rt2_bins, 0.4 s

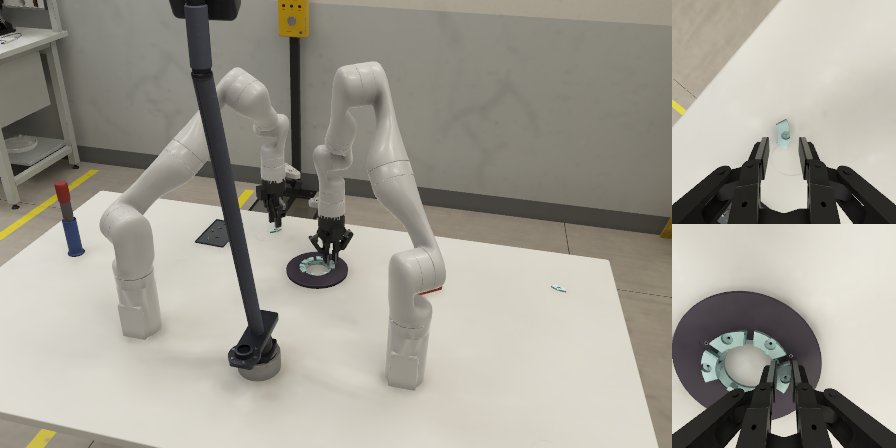R 446 -57 39, 0 0 -100, 56 -83 0, 15. L 601 166 48, 0 0 -100, -68 -73 0, 34. Camera -1001 -411 991, 85 20 -49, 24 -97 2

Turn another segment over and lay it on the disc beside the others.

0 127 127 126 128 128 128 227 128 128 128 128 128 128 154
